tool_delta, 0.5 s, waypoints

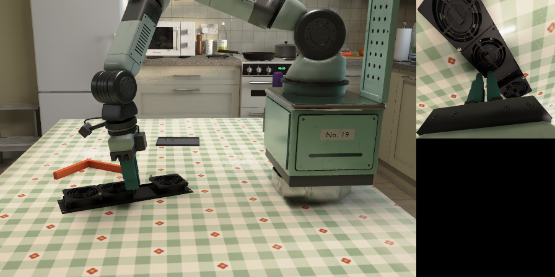R -169 353 943, 13 99 7, 2 -7 100, 12. Camera 400, 0 25 97, 100 -1 0

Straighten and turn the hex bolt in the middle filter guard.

R501500504499498500488
